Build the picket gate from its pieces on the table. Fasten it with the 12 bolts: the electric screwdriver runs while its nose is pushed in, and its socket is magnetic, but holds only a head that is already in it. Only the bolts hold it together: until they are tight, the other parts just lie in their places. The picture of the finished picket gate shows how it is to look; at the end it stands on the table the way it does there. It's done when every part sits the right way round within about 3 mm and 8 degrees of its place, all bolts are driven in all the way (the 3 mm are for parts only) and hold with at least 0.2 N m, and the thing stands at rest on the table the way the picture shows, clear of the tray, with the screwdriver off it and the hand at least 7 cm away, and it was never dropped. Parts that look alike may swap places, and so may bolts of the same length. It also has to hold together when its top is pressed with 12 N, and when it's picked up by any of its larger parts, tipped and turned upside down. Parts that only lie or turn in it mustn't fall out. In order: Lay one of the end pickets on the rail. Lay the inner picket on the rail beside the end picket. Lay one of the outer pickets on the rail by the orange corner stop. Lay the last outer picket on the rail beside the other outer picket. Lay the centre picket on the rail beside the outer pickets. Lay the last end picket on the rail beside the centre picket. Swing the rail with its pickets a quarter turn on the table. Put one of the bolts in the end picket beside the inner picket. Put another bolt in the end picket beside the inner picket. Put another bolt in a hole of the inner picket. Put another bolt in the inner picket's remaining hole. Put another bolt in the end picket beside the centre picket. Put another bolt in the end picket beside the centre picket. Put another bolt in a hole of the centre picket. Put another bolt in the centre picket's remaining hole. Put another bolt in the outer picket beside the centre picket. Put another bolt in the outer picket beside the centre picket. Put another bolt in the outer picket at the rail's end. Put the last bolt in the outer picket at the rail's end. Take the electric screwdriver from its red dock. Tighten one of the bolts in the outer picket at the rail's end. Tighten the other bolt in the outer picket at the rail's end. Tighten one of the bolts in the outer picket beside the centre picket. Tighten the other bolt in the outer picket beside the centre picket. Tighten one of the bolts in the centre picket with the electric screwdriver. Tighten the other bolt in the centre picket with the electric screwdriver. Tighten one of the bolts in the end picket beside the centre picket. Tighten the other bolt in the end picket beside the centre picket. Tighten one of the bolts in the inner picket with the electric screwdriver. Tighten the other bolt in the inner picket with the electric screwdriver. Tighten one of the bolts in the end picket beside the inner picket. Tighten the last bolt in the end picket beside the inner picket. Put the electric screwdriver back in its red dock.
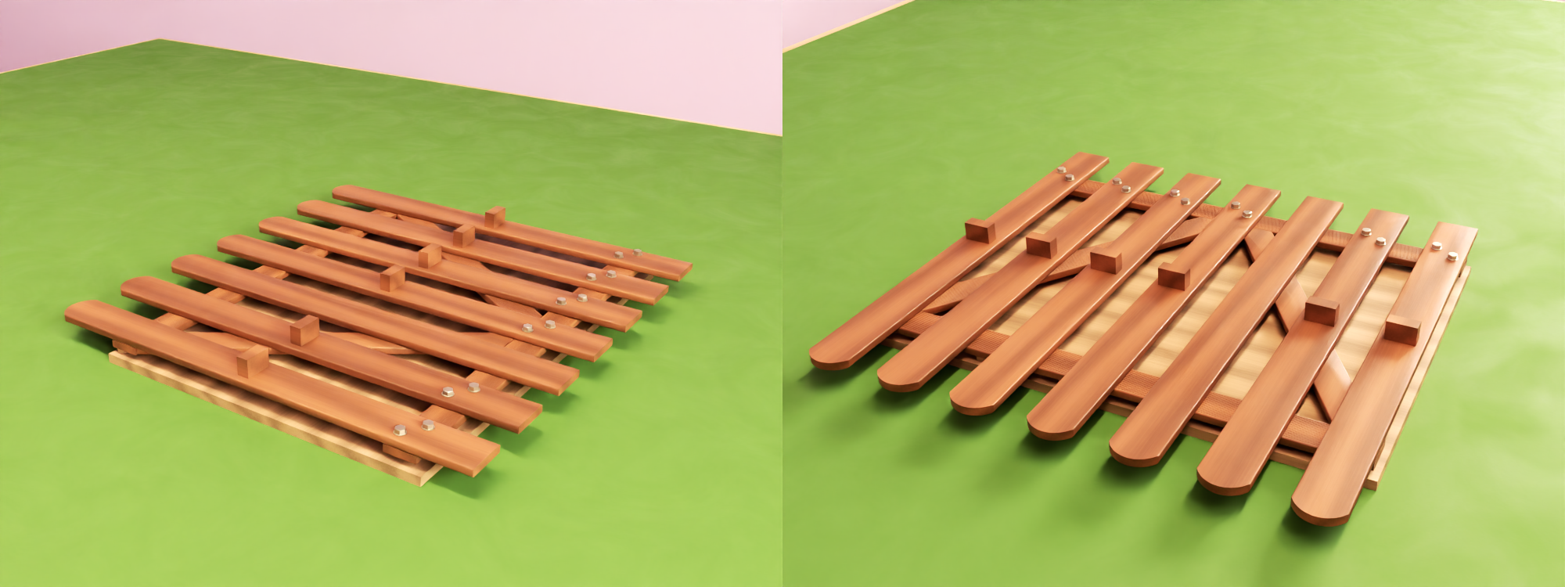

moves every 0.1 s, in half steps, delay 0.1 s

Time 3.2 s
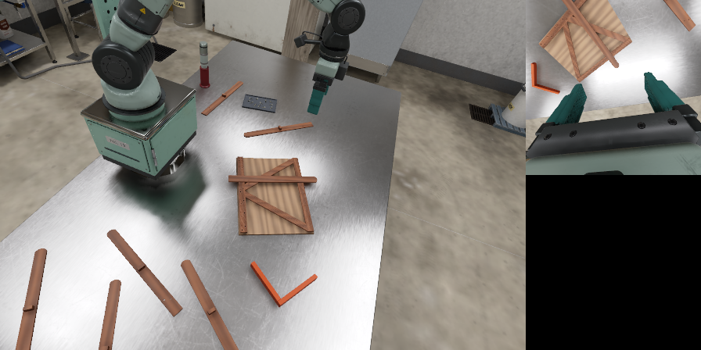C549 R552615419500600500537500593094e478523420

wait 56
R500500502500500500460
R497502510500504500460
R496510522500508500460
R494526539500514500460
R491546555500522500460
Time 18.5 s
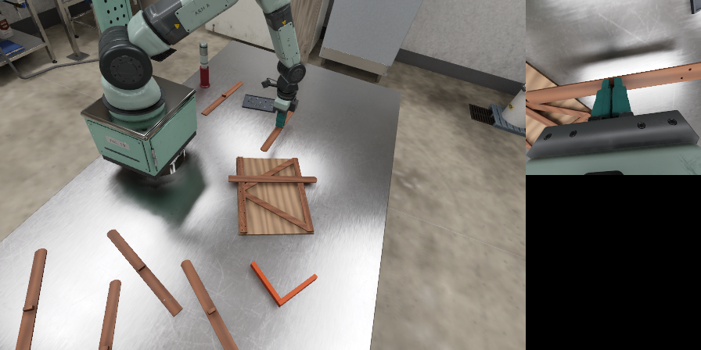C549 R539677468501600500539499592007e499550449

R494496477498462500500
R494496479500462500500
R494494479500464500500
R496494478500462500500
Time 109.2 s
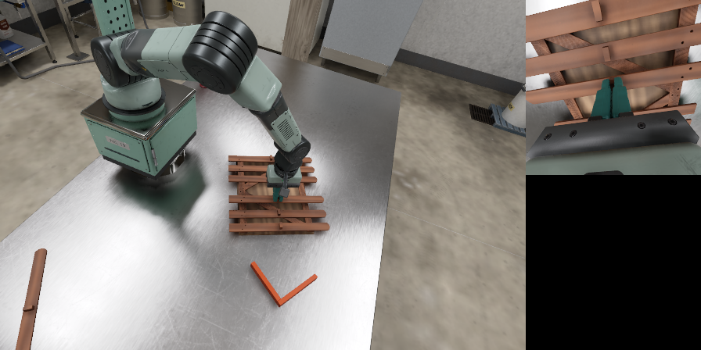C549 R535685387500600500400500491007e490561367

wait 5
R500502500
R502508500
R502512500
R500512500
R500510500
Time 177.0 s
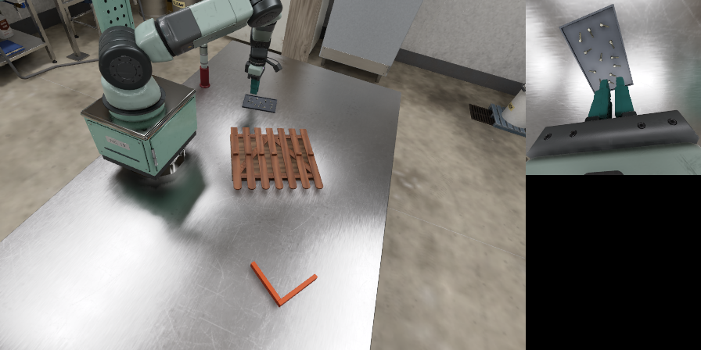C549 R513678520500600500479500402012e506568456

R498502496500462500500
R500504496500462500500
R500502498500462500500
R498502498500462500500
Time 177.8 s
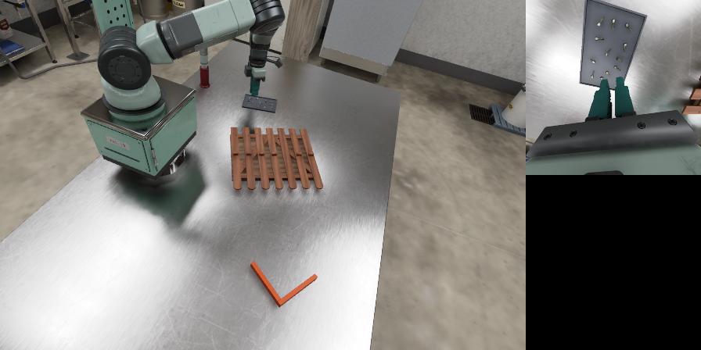C549 R513679519500600500534500406012e509572453

R502502500500462500500
R502502498500462500500
R502502498500462500500
R502504498500462500500
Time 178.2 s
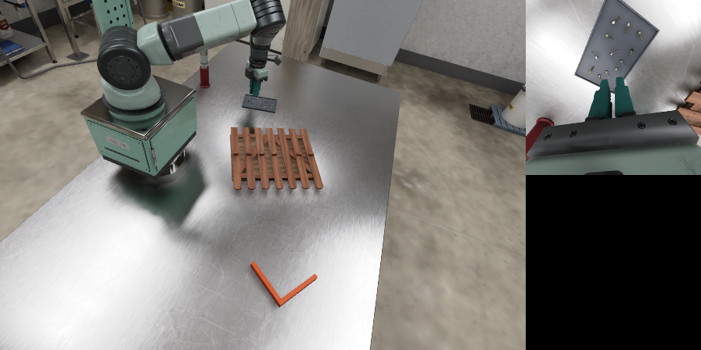C549 R513680518500600500559500419012e510574452

R502504500500462500500
R504504500500462500500
R504502500500462500500
R504502500500462500500
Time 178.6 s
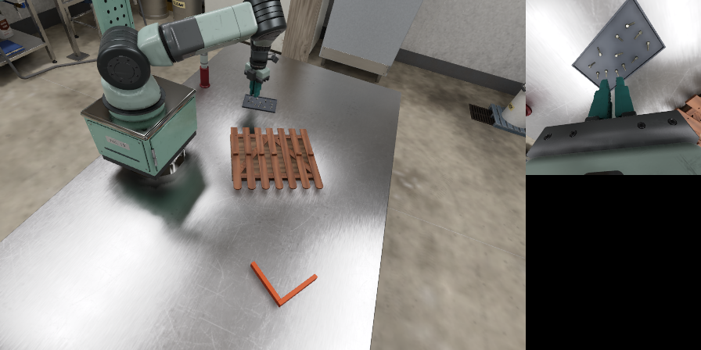C549 R514680518500600500579500439012e511576451

R504502502500462500500
R506504501500462500500
R506504501500464500500
R506504501500464500500
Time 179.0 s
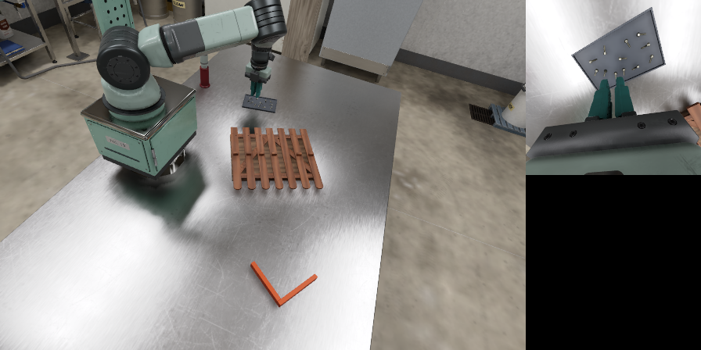C549 R515681518500600500593500463012e512578450

R506502501500462500500
R506502501500460500500
R506504501500460500500
R508504501500462500500
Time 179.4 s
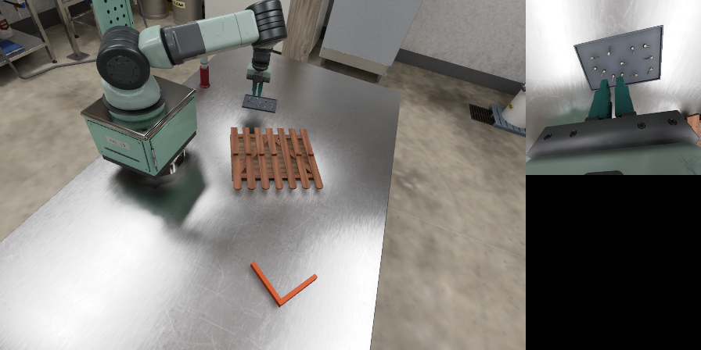C549 R516681519500600500600500491012e512580449

R508504501500462500500
R508502501500462500500
R508504503500462500500
R510504503500462500500
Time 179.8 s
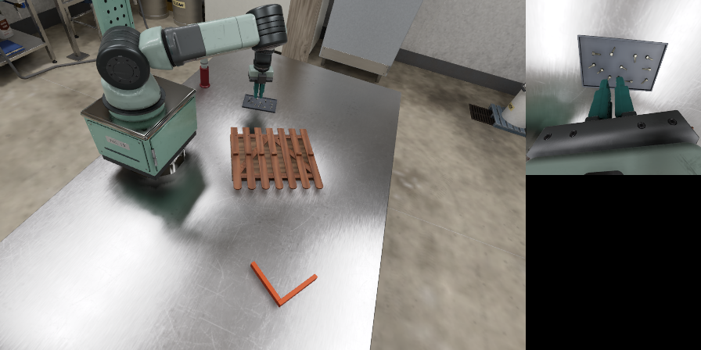C549 R518682519500600499598500518012e513582449

R511504505500462500500
R511504505500462500500
R508504503500462500500
R510504503500462500500
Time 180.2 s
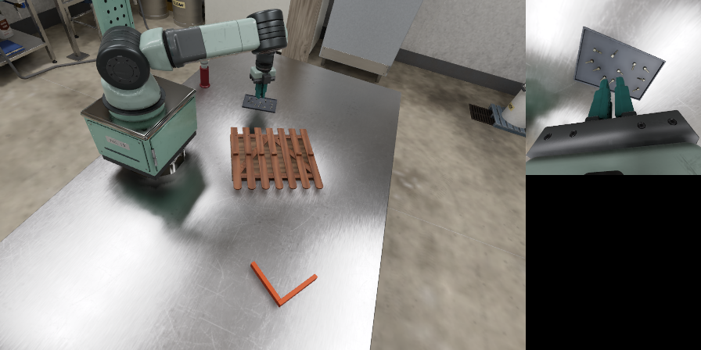C549 R520683520500600499589500545012e514585449

R513504505500462500500
R513504505500462500500
R513504505500464500500
R510504503500470500500
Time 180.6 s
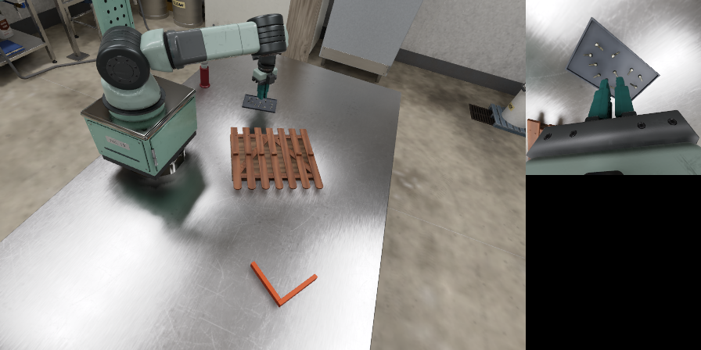C549 R522684521500600499574500568012e514587449

R506502501500476500500
R506502501500482500500
R504502502500490500500
R502502500500496500500
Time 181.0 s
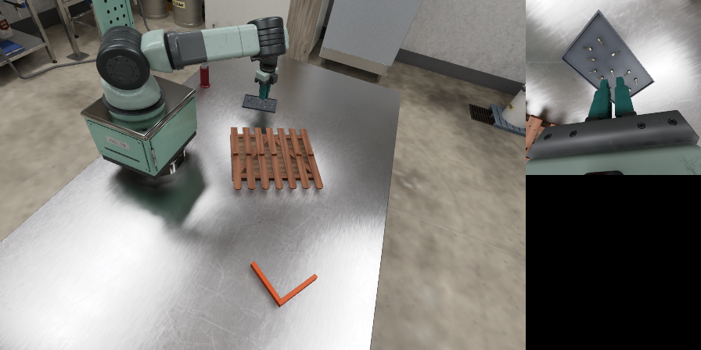C549 R524685521500600499562500579012e514589449

R500500500500498500500
hold
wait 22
R498502500
R496508502
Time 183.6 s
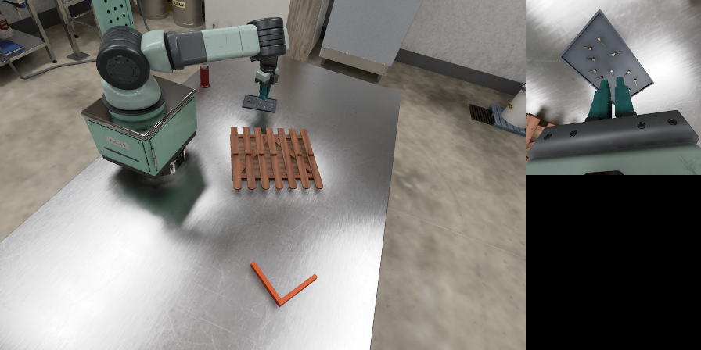C549 R524685521500600499560500580012e514589449

R491516507
R483520512502498500500
R479522512
R481524510500498500500
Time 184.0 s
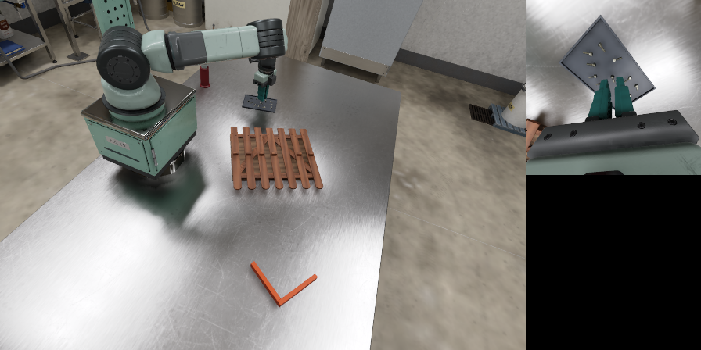C549 R522687523500600500560500580012e514591451

R487520507
R494512505500498500500
R500506500
hold
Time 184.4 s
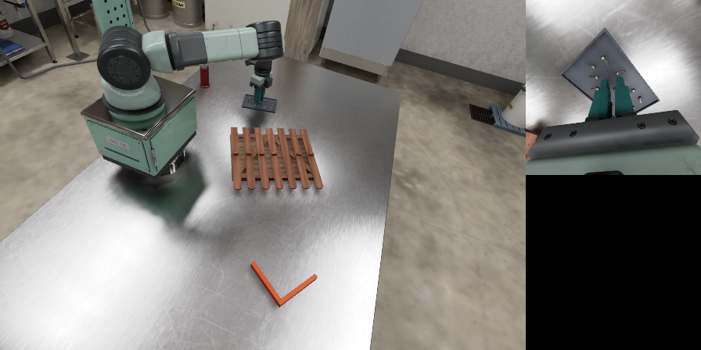C549 R519691524500600500559500581012e513593453

R500500500
hold
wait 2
R500504500
R500508500e502512498
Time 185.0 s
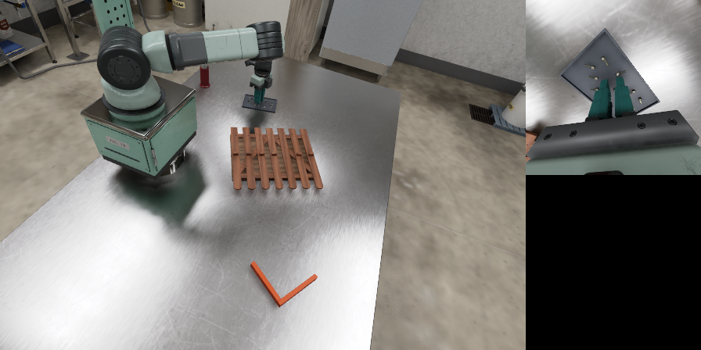C549 R519692524500600500559500581012e513593453

R500508500
R502506500
R502504502
hold
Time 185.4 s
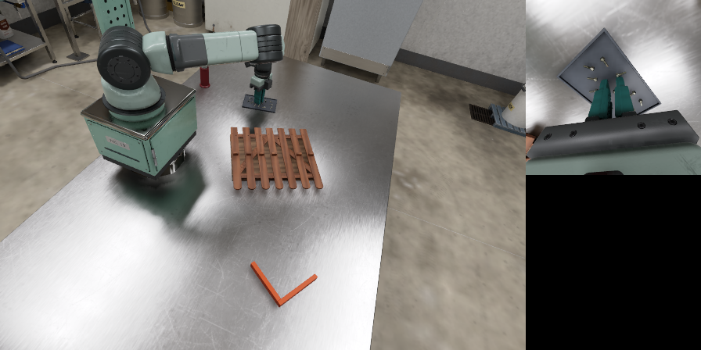C549 R519693524500600500559500581012e513595453

R500502500
R500500500
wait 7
R500500500500500500488
hold
hold
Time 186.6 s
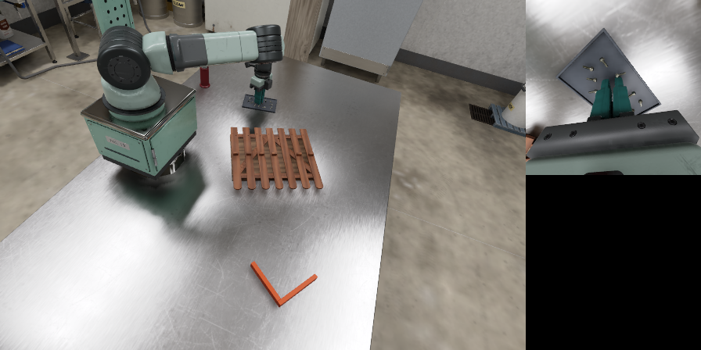C549 R519693524500600500559500581006e513595453

hold
hold
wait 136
R500498500
R500488500
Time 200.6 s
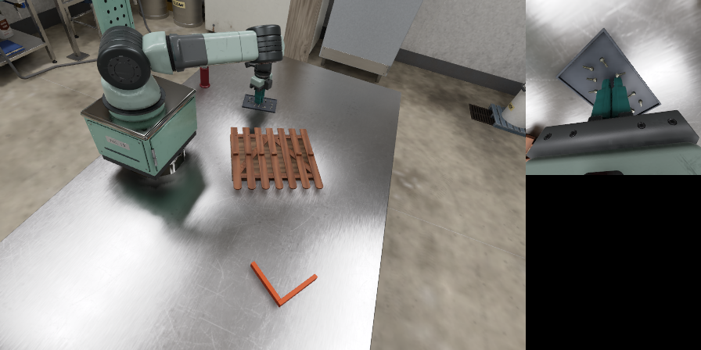C549 R519693524500600500559500581006e513595453

R502478500500502500500
R504474498500508500500
R506476497500518500500
R508480495500526500500
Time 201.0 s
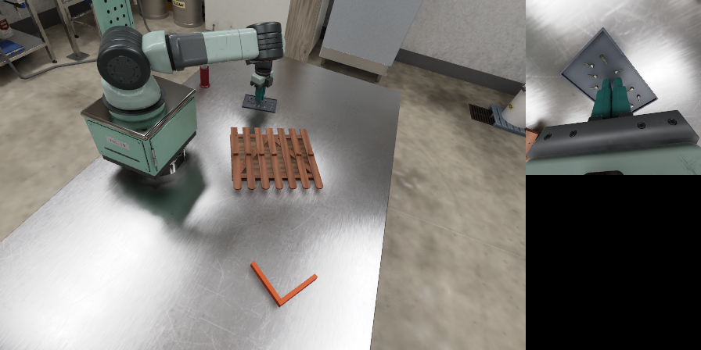C549 R520690524500600500561500579006e513593452

R510484495500534502500
R514488495500538502500
R516490494500538500500
R515492492500538500500
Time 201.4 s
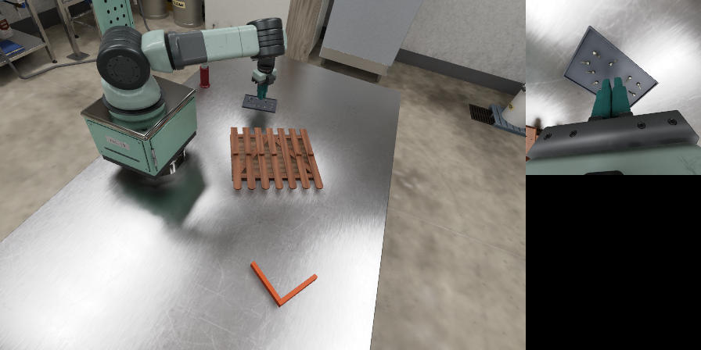C549 R522686523500600500577500563006e514590451

R515492492500538500500
R515492492500538500500
R515492492502536500500
R517492492502538500500
